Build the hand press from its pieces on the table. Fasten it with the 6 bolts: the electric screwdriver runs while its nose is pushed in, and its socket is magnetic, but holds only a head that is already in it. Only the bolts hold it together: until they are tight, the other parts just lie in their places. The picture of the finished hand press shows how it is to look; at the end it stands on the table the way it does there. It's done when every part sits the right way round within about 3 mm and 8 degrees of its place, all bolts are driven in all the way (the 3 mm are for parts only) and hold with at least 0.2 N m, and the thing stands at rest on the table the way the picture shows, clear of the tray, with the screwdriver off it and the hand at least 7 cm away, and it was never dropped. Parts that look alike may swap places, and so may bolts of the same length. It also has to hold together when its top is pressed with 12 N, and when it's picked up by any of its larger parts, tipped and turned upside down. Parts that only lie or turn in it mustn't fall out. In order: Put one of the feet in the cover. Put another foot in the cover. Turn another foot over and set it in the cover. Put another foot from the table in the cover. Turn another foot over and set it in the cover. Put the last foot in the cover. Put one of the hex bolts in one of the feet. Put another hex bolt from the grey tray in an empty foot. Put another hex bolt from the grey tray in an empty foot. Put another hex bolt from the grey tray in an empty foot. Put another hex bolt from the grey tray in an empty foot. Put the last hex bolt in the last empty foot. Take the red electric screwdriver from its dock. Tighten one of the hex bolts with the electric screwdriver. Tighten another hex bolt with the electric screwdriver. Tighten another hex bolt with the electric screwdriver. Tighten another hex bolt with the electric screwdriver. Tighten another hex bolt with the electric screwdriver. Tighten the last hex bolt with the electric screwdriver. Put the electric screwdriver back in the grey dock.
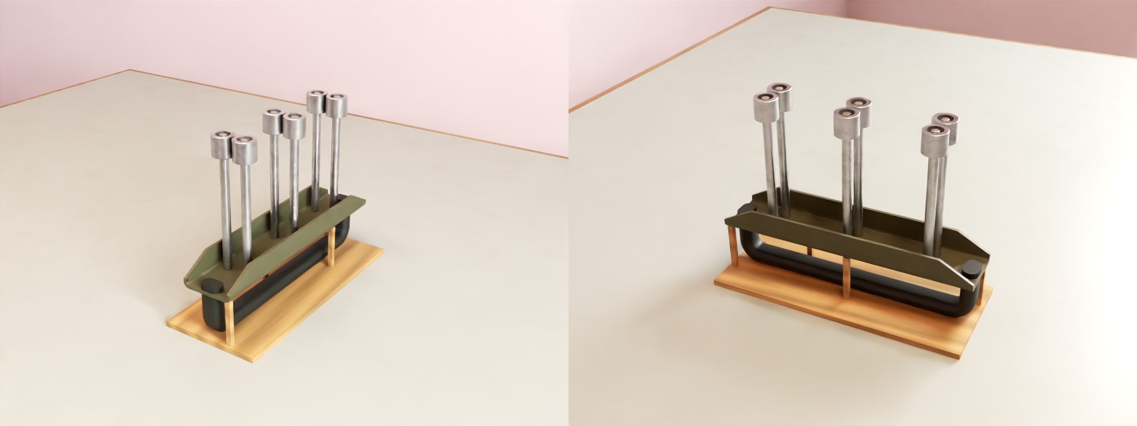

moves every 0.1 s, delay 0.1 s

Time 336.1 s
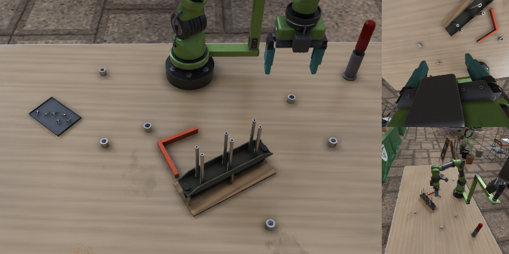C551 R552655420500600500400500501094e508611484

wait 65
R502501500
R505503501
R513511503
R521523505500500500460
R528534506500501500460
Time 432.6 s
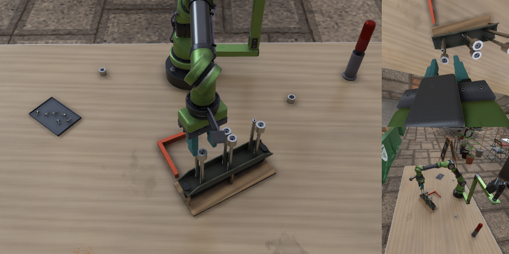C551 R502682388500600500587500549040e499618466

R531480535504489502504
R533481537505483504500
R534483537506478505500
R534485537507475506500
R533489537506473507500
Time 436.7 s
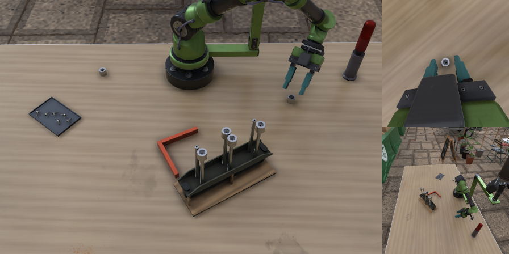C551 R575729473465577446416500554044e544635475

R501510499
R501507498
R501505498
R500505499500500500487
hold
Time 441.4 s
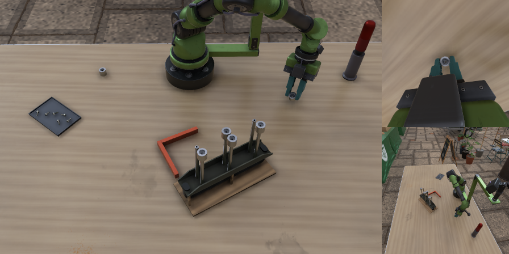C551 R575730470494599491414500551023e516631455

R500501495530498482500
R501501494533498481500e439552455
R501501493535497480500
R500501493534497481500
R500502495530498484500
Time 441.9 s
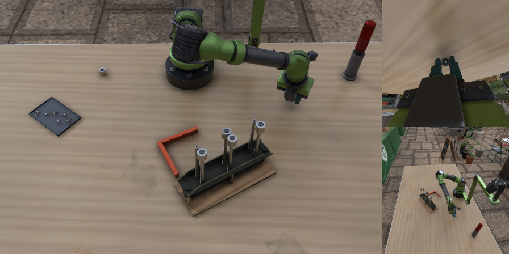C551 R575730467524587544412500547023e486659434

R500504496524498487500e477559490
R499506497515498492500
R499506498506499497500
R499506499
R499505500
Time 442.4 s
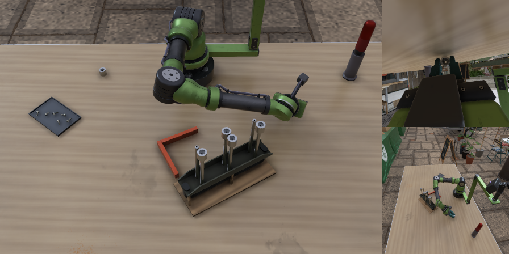C551 R575733465534565568411500545023e480677431

R499504500500500500500
R500503500
R501502500
hold
R500501500
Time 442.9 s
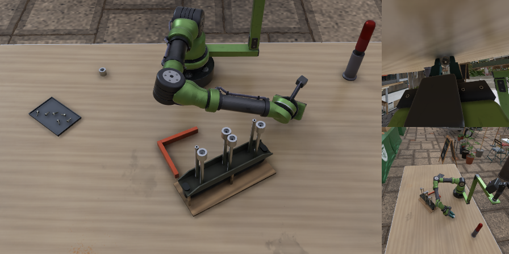C551 R575734466534564568411500545023e480678431

hold
hold
hold
hold
R500501500500500500515
R500501500500500500512
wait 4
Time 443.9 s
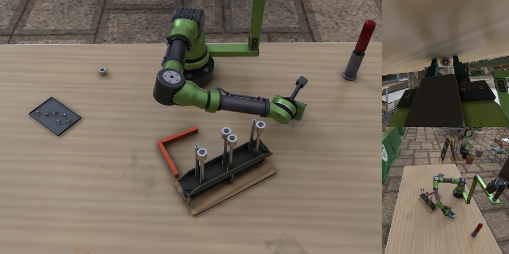C551 R575735465535564568411500545035e480678431

R500500500499500501500
R500499500495500503500
R500499501490500505500
R500500501482500509500
R500501500475500513500e526448509
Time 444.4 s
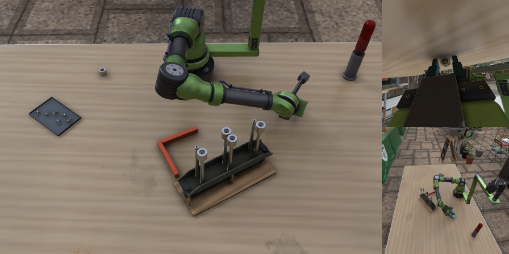C551 R575735466527580554411500545035e484667432

R500501499469500516500
R499501499465500518500
R498501498462500519500e561437541
R498500497461500520500
R498500496462500520500
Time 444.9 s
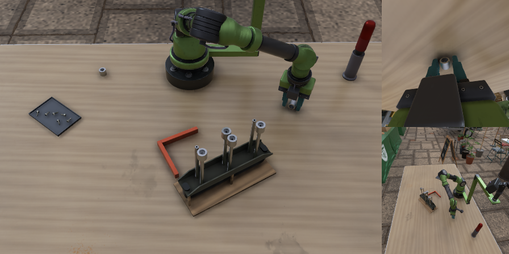C551 R574735465498600498410500544035e512636449

R499499496464500518500e564486546
R500498497467500516500
R499498498472500513500
R499499499480500510500
R499500500488500507500
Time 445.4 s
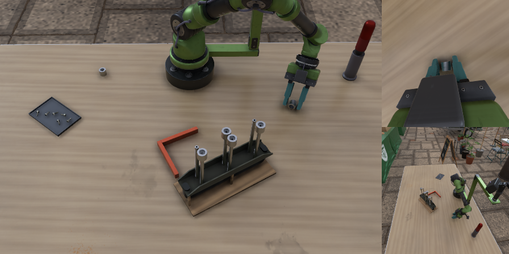C551 R574734463473579445411500545035e539634470

R500501500494500503500
hold
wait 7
R500500500500500500482
hold
hold
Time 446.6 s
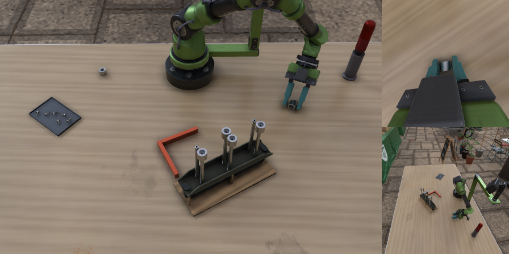C551 R574735463471576442411500545035e542635472

hold
hold
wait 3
R500499500500500500490
hold
hold
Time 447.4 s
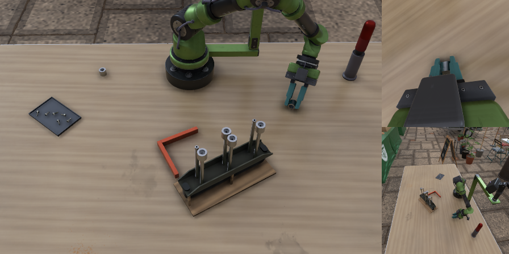C551 R574734463472576442411501545023e542635472

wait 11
R500499500
R499496500
R498487499501500500500
R497474497501501500500
R496463495503505498500e474478501
R494456493507511496500
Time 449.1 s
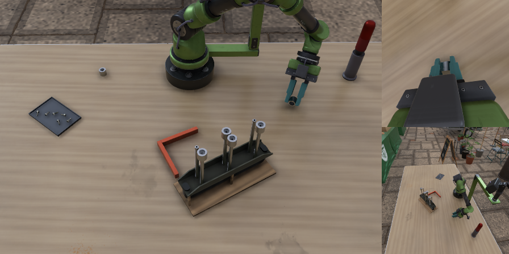C551 R573727463471577444411500546023e535628473

R492454492511516494500
R492456492513521491500
R492458492514525487500
R493458492514526485500
R494458492513527483500e461484510
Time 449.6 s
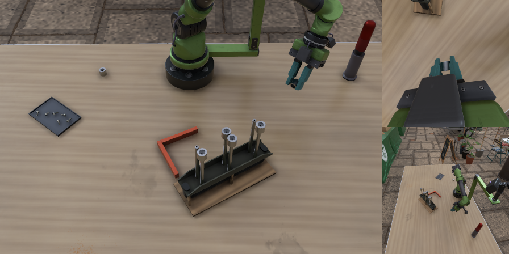C551 R569701458473594477437501578023e513616475

R494459490511527482500
R493459489509527481500
R493458489508527481500
R491459487506527480500
R488463484504527479500
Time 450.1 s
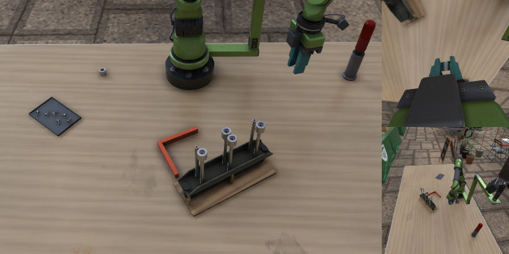C551 R565680453500600499478501598023e497608491

R484473478501527479500
R480484471499528478500
R476492467496528478500
R472496466494528478500
R469499467492528479500
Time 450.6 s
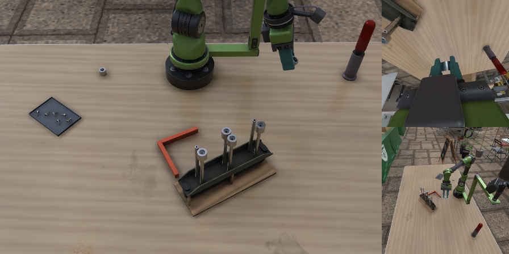C551 R555670438537592488529501596023e503607517

R466500468489528480500
R464503469488527482500
R463507469488525485500
R467515473490520489500
R475524480492513493500
